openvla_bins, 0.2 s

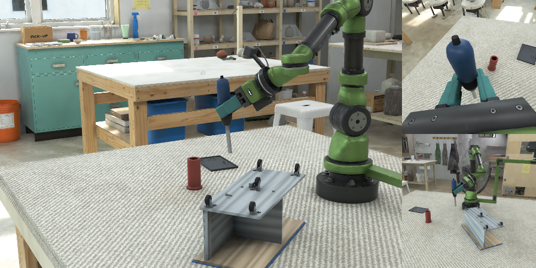R 63 -61 1424, -69 44 57, 51 -26 82, 32. Camera 540, -2 -97 -23

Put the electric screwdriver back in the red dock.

116 126 162 129 152 130 61
